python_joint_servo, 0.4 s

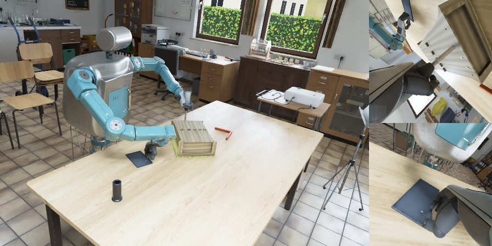R joints 59 16 -66 67 83 -103 -93, 408 -116 18, -8 -23 -97, -83 56 -6, 2, tips 17 34 107, 18 60 108, 6 43 74. L joints 40 85 -56 128 3 -19 -19, 514 321 214, 94 22 -27, -15 95 27, 0, tips 36 -63 103, 20 -35 72, 5 -35 70. Torso joints 289. Base. Camera 1003 -1303 841, -30 87 -40, 93 36 10
right.servo_j([1.037, 0.275, -1.158, 1.177, 1.449, -1.795, -1.626])
right.gripper.move(0.002)
right.move_thumb(0.017, 0.034, 0.107)
right.move_index(0.018, 0.060, 0.108)
right.move_middle(0.006, 0.043, 0.074)
left.servo_j([0.692, 1.478, -0.973, 2.231, 0.046, -0.329, -0.331])
left.gripper.move(0.000)
left.move_thumb(0.036, -0.063, 0.103)
left.move_index(0.020, -0.035, 0.072)
left.move_middle(0.005, -0.035, 0.070)
torso.move(0.289)
base.move(0.000, 0.000, 0.000)

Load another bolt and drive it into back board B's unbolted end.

right.servo_j([1.038, 0.274, -1.158, 1.175, 1.448, -1.795, -1.627])
right.gripper.move(0.003)
left.servo_j([0.669, 1.463, -0.971, 2.212, 0.003, -0.323, -0.306])
left.move_thumb(0.034, -0.066, 0.101)
left.move_index(0.021, -0.044, 0.056)
left.move_middle(0.006, -0.043, 0.055)
